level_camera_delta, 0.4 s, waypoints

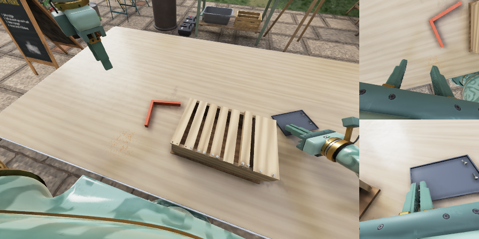R 425 436 244, -18 55 82, 98 0 22, 6. L -215 214 338, 0 100 -1, 67 -1 -74, 49. Base. Head 18 57. Camera 460, 0 84 55, 100 0 0

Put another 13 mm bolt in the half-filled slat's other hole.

R481461530487501497497 L500500500 B500500500
